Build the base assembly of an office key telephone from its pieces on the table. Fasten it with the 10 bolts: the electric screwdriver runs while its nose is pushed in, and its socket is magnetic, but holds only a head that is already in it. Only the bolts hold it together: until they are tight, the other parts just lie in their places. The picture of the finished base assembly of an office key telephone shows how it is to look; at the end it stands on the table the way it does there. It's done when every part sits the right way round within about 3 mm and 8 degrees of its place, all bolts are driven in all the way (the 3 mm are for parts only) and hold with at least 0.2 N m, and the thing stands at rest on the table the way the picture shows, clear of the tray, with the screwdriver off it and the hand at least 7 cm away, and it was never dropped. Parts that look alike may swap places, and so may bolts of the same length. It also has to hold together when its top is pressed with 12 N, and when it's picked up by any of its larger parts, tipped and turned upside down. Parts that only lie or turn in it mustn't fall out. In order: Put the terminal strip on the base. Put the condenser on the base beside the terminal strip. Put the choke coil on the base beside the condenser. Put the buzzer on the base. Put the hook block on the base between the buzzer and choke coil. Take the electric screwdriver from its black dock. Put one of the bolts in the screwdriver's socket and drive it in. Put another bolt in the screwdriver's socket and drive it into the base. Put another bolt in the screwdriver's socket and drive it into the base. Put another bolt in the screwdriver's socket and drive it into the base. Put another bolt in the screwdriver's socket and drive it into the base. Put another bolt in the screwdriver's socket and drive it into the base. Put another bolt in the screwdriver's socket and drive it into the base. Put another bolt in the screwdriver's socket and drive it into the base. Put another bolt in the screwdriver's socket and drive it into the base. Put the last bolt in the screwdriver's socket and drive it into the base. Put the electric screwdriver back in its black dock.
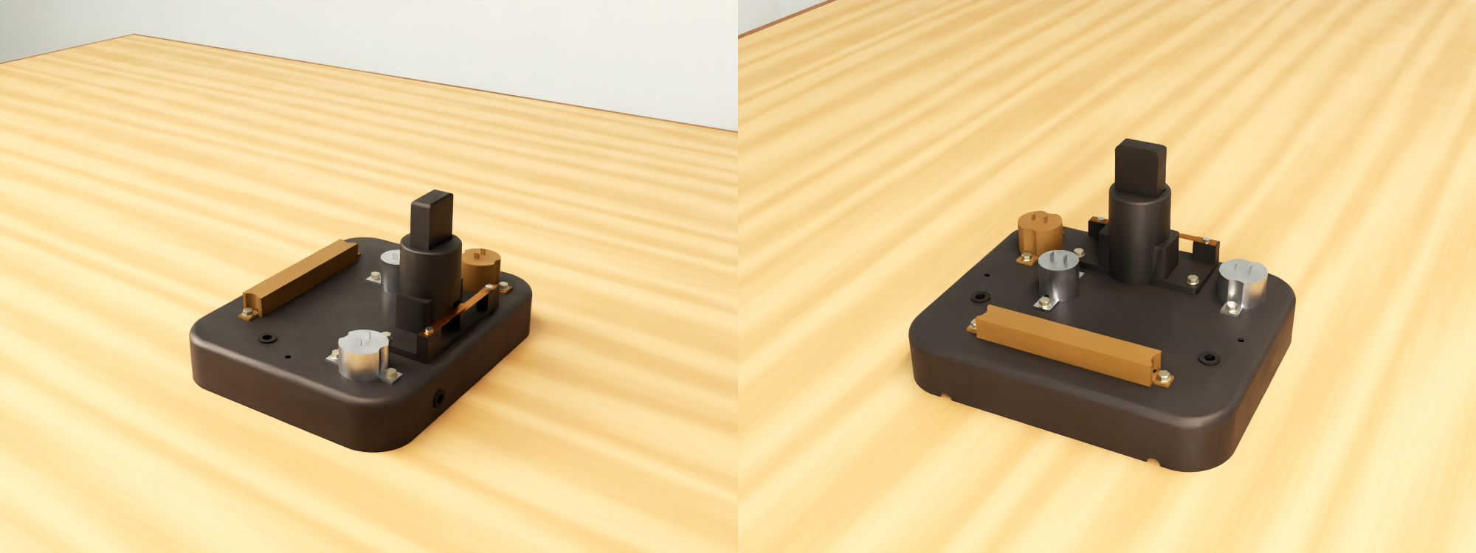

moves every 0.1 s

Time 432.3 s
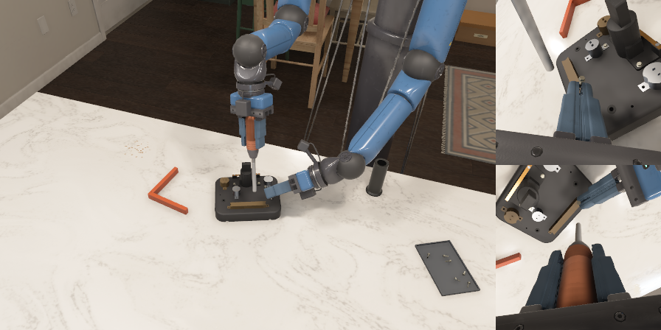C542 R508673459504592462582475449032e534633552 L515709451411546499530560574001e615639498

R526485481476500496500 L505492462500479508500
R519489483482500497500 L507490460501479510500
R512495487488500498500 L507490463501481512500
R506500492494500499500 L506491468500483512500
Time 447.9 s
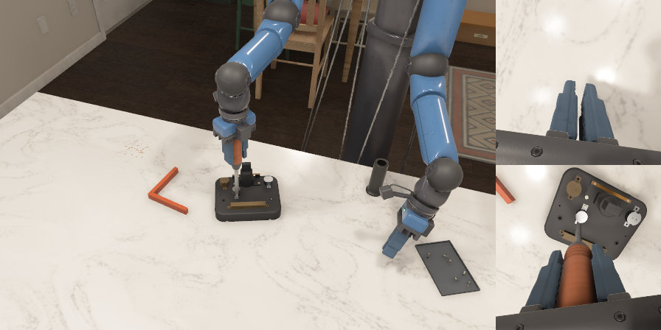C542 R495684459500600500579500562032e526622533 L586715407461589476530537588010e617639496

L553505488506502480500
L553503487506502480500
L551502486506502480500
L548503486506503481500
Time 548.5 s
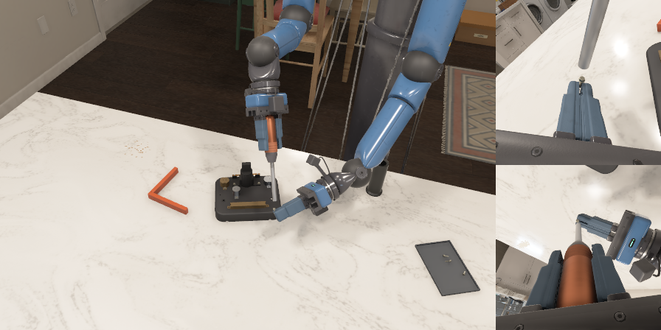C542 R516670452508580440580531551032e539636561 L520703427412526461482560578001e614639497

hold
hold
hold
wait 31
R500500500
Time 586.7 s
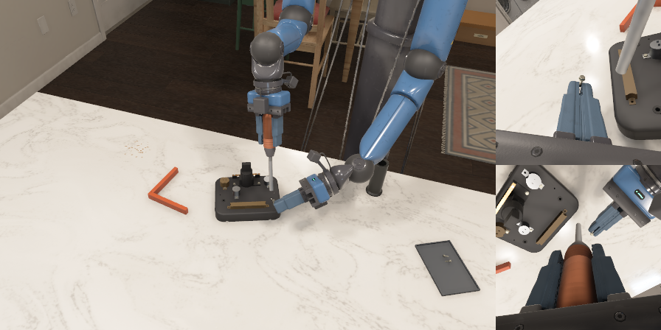C542 R517673461505593464583476449032e538635557 L520707437410536475495548588001e616639499

R497489480480500497500 L499491476489491504500
R498494485486501498500 L500495485493494503500
R500499491493500499500 L501497494
R501501495497500500500
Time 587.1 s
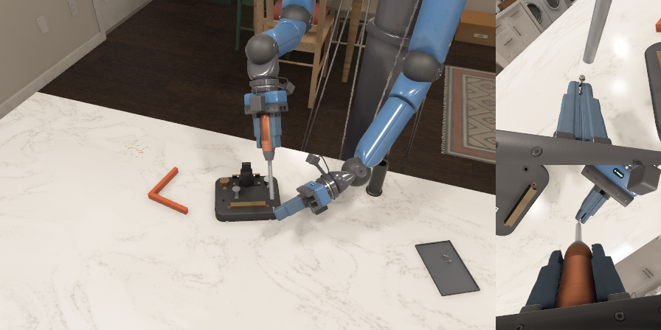C542 R515670453508581441581461457032e539636561 L520703428412526461483560578001e615639497

hold
R500500500
hold
hold
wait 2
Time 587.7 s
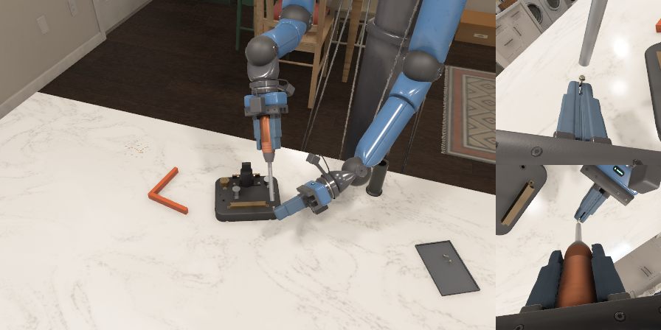C542 R515670452507580441581461457032e539636561 L520703428412526461483560578001e615639497

hold
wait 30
R501501500
R502503499
R503505498
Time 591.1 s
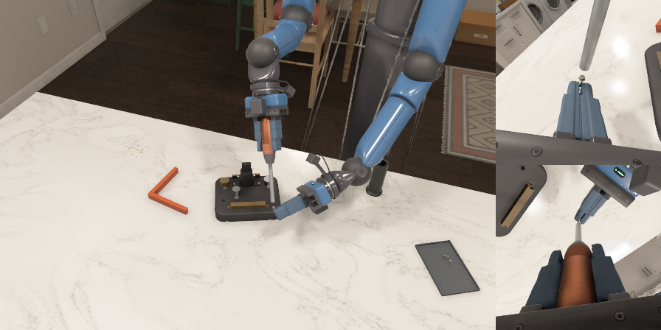C542 R516671452507580441581461457032e539636561 L520703428412526461483560578001e615639497

R503505497
R502504498
R501502499
R501501499
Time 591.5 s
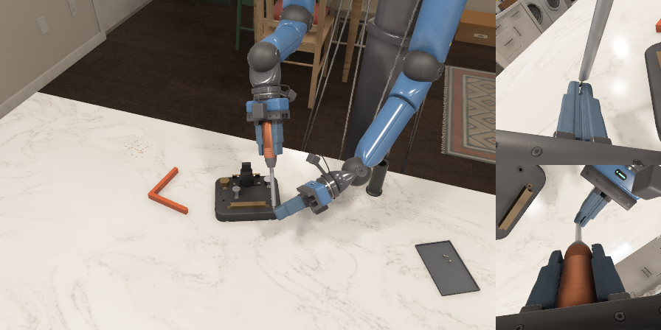C542 R517673451507580441581461457032e539636560 L520703428412526461483560578001e615639497

R501500499
R502500499
hold
R500501500
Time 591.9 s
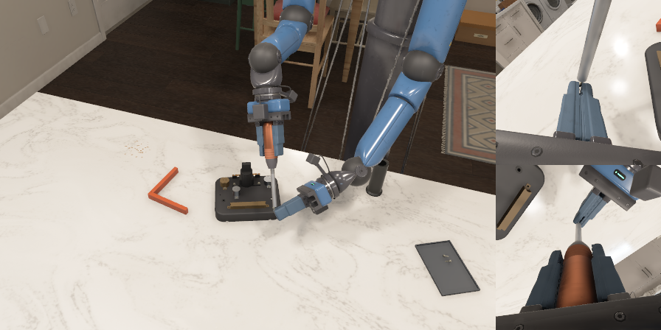C542 R517673450507580441581461457032e539636560 L520703428412526460483560578001e615639497

R497501501
R496500500
R498499498
R501499497
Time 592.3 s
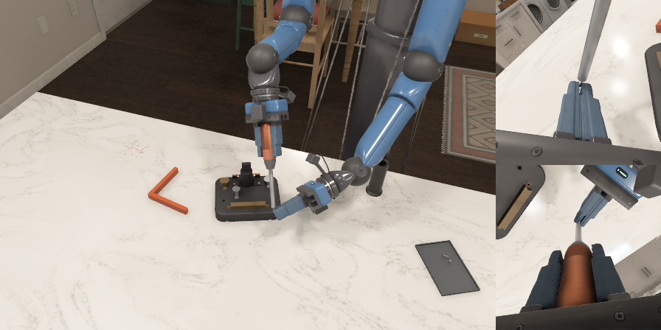C542 R516674450508580441581461457032e539636560 L520703428412526461483560578001e615639497

R502498498
R502498500
R501499501
hold
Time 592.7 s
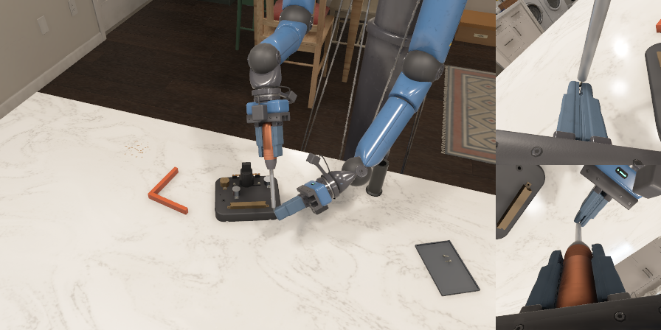C542 R517674450507581441581461457032e539636559 L520703428412526461482560578001e615639497

hold
hold
hold
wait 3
R501499500499495503500
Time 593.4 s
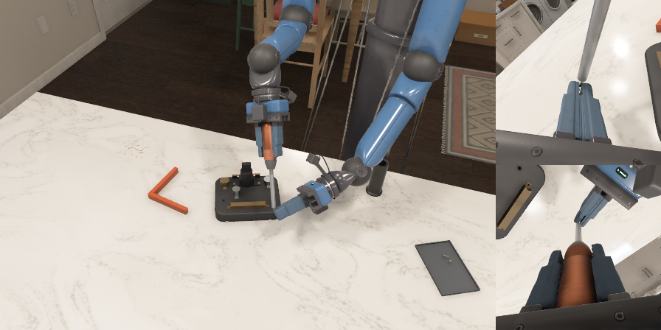C542 R516674450507580441581461457032e539636559 L520703428412526461483560578001e615639497

R501500500498489508500
R500500500498484511500
R500500500498483512500
R500500500498484512500
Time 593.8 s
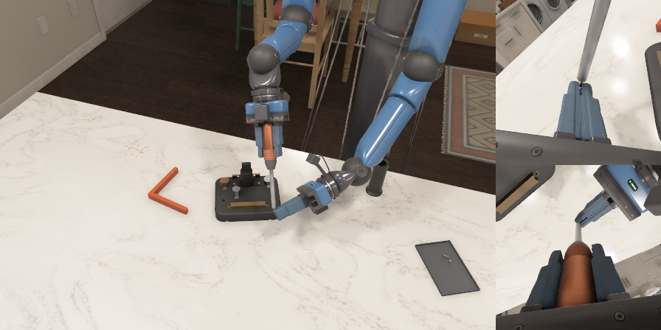C542 R516674450507580441593474476032e539636560 L520703428412526461483560578000e615639497

R501499500498484512500
R501499500498483512500
R500499500498483512500
R500499500498483511500
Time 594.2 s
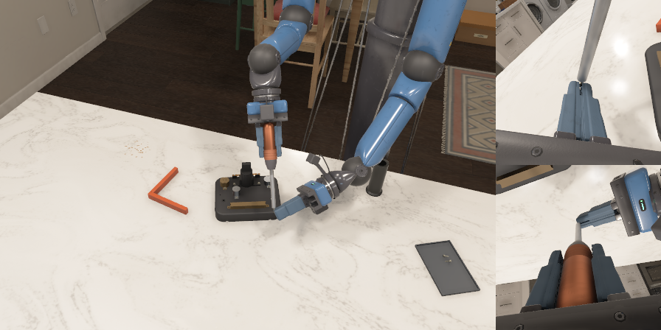C542 R516674450507580441600492501032e539636560 L520703428412526460483560578000e615639497

R500500500498484511500
R501499499499484512500
R502499500498483512500
R501499500498483512500
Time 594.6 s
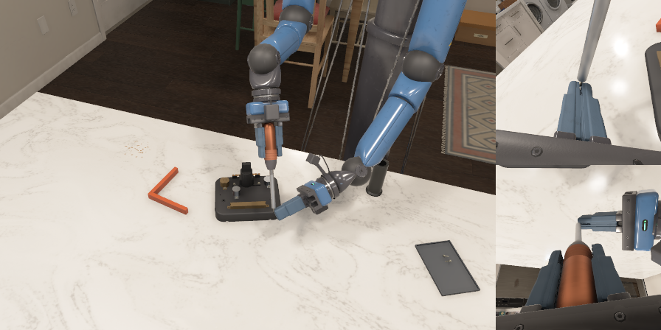C542 R516674450506580441596511525032e539636560 L520703428412526461483560578001e615639497

R501500500498483511500
R501500500498483511500
R501500500498483511500
R501500500499488508500
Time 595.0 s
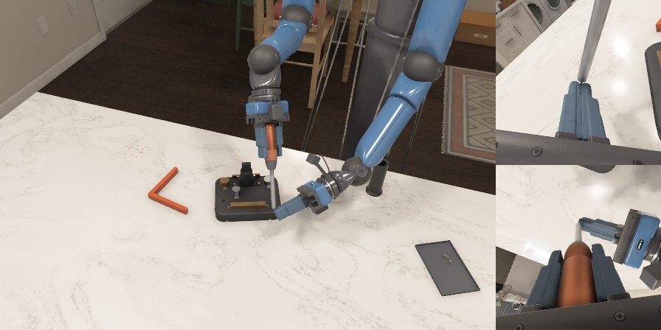C542 R516674450507580441583528548032e539636559 L520703428412526460483560578000e615639497

R501500500499495503500
hold
hold
hold
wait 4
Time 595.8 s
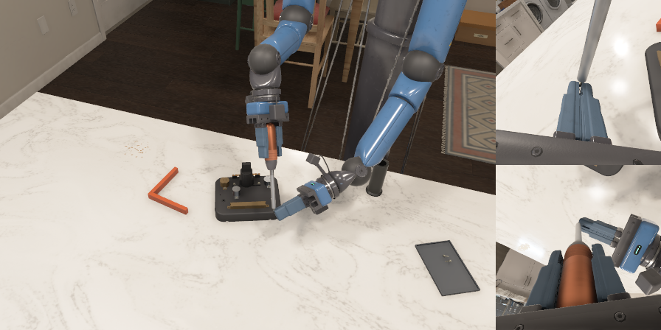C542 R516674450506580440580532551032e539636560 L520703428412526460483560578001e615639497

L500499501500501500514
L500499501500501500508
hold
hold
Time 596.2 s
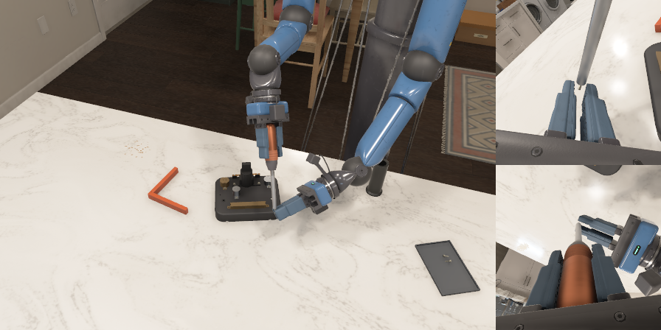C542 R517674450507580440580531551032e539636560 L520703428412526461483560578009e615639497

R499499500500500500500
hold
hold
hold
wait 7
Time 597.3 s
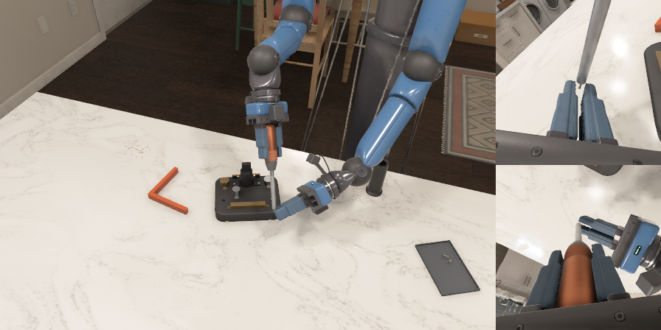C542 R516674450507580441580531551032e539636559 L520703428412526461483560578009e615639497

hold
hold
hold
hold
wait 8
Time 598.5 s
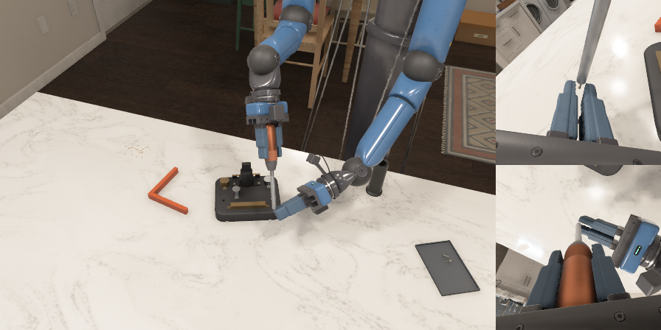C542 R516674450507580441580531551032e539636559 L520703428412526461483560578009e615639497

hold
hold
hold
hold
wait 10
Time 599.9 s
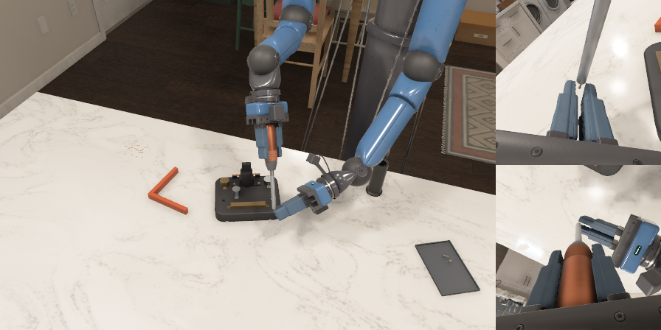C542 R516674450507580441580531551032e539636559 L520703428412526461483560578009e615639497

R501497502 L501501499
R501495503 L502503499
R500495507502500500500 L502504498497500497500
R499495512505500500500 L503505497494502493500
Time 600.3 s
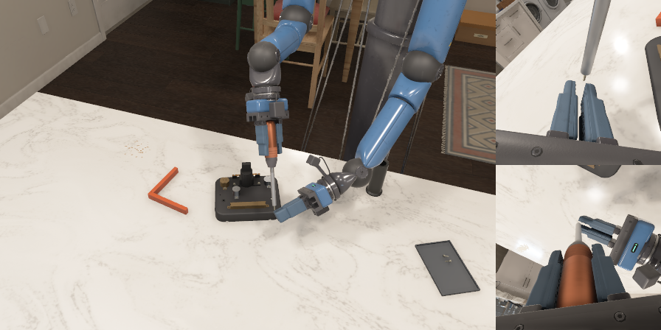C542 R516673452507582443580530552032e539636560 L520705427412528461486563576009e614639497

R500498520510500501500 L503506498489505486500
R501502527516500503500 L503506499485507480500
R502505529519500503500 L503504500483509479500
R501506527519500502500 L503502501484510480500
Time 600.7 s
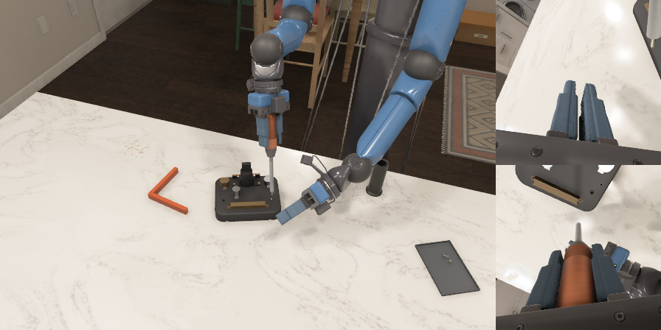C542 R517674463504593463579519558032e539636559 L522707427418543463514579560009e616639498

R501507526519500502500 L502502501485510480500
R502508525518500502500 L501503500485512480500
R501508524517499502500 L501503501485513479500
R500508523516499502500 L502502500485515477500
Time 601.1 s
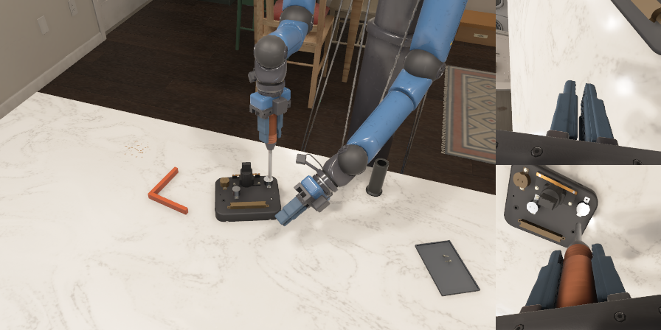C542 R517678473502599486579507561032e539635556 L522708427425557465543581540009e616639499

R500509518513500502500 L503503500484519475500
R500510512508500502500 L503503500483522473500
R500509506504500501500 L504504501484523473500
R500506502 L504503500486525473500
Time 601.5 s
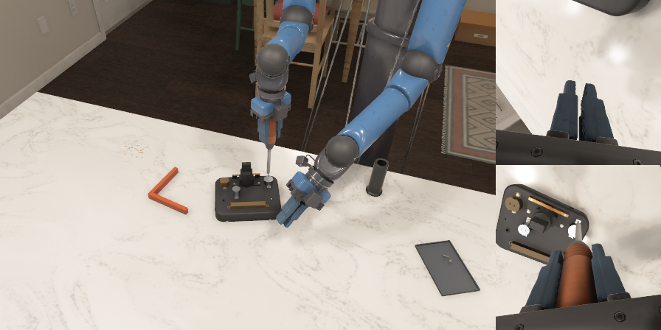C542 R517683478500600500579500562032e539634554 L524710427443577471581558496009e613639497

R500502500 L503502501488527474500
L503502502489528475500
L504502502491529475500
R500499501 L504502501493529476500
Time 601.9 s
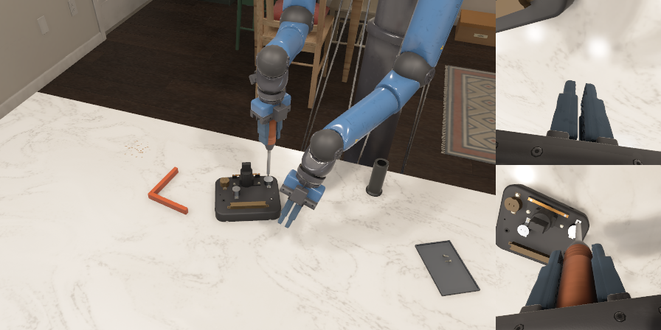C542 R517683478500600500579500562032e539634554 L525710428464591477585521452009e607638492

L504502502495528479500
L503501502497524482500
L502500501499517487500
L501499501500511493500
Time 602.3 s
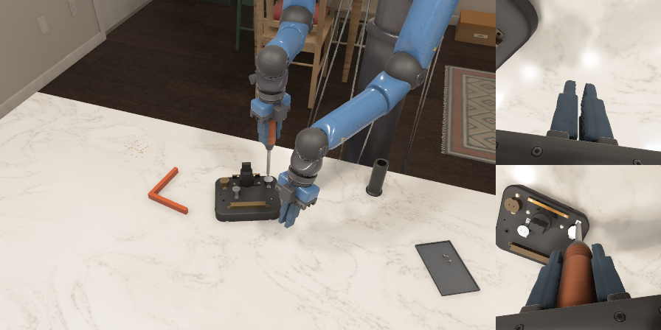C542 R517683478500600500579500562032e539635555 L526711428479596482569501428009e600636487

L501499501500505497500
hold
hold
hold
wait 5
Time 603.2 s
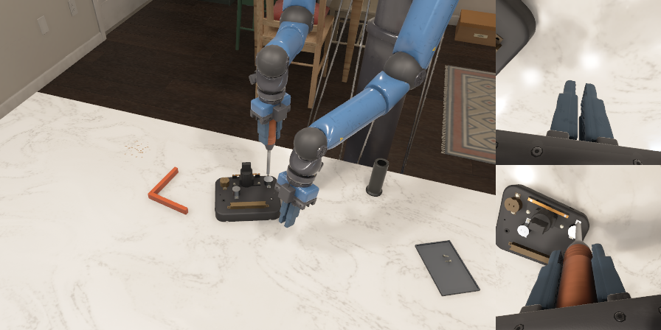C542 R517683478500600500579500562032e539635555 L527711428481597483566500425009e599636486

hold
hold
hold
hold
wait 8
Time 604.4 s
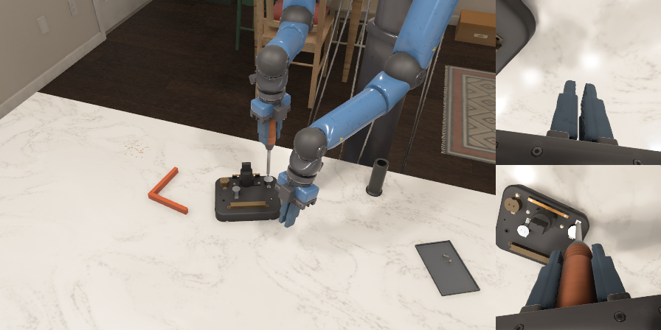C542 R517683478500600500579500562032e539635555 L527711428481597483566500425009e599636486

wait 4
R500500500
R500502499
R500502499
R501502500
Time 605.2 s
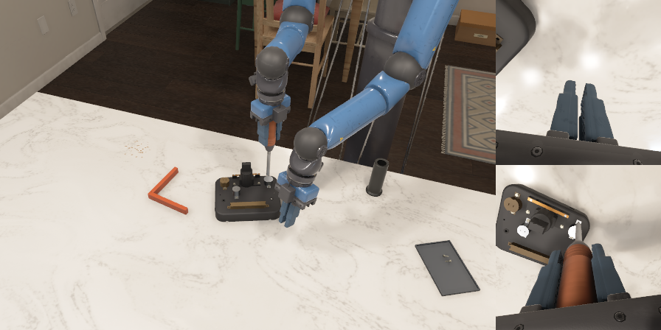C542 R517684478500600500579500562032e539634554 L527711428481597483566500425009e599636486

R501502500
R500502500
R500501500
R501500499
